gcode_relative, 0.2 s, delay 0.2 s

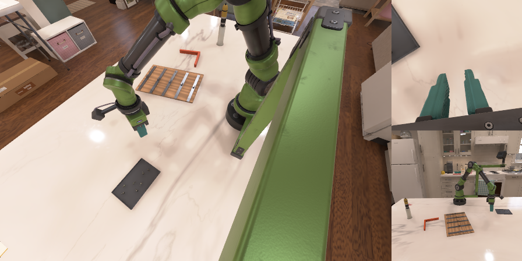R 319 310 76, 5 9 -99, 91 -41 0, 26. Camera 12 442 530, 24 -44 -87, -88 -48 0

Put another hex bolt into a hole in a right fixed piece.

G91 G1 X-24.7 Y38.1 Z-5.0 A3.3 B-0.9 C6.5 S25.7
